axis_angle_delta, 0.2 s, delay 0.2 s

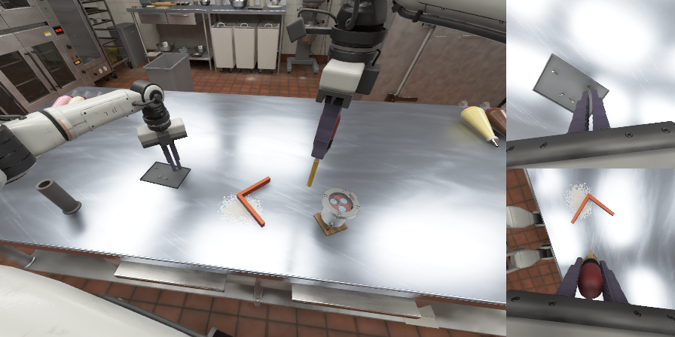R 492 -12 260, 0 0 -100, 99 -17 0, 36. L 526 432 35, -1 -1 -100, 70 -71 0, 7. Base. Head 18 45. Camera 148 25 511, 67 22 -71, 31 -95 0

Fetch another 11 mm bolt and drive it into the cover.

right position: 0.0 0.1 0.1; gripper: 2.6
left position: 0.0 0.1 -0.8; rotation: 0.79 -0.45 -0.42 0.4; gripper: 0.8
base: 0.0 0.0 0.0
